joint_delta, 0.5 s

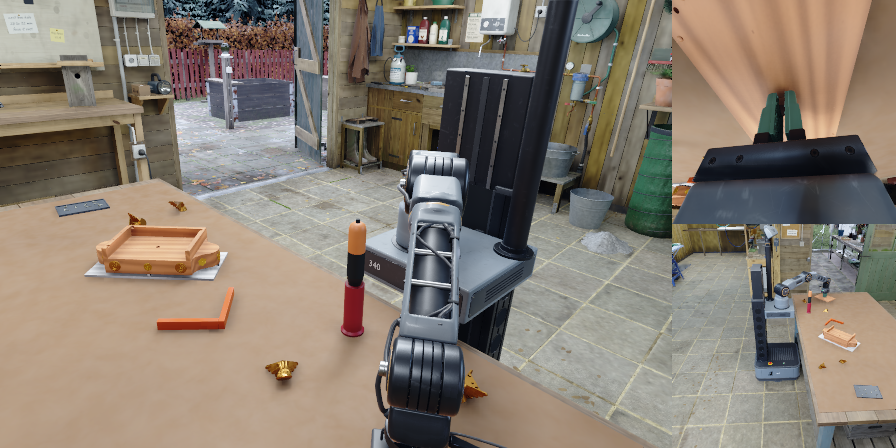R joints -35 70 43 0 66 -96, 576 362 44, 0 -1 -100, 76 65 0, 7. Torso joints 458. Base. Camera 897 559 549, -64 -66 -39, -73 68 3

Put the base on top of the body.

R509299722500480491493
